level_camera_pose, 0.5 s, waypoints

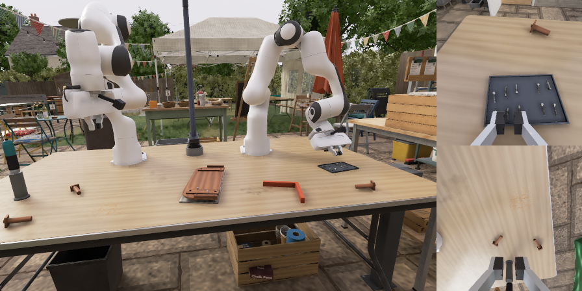R -401 109 731, 0 100 0, -14 0 -99, 15. L 562 322 1046, 20 64 -74, -96 0 -26, 11. Camera 380, -1 25 97, 100 3 0
R400527433500600500486500401015 L640581512520564426404500474011

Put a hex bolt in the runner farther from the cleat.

L642582512521565426404501474011
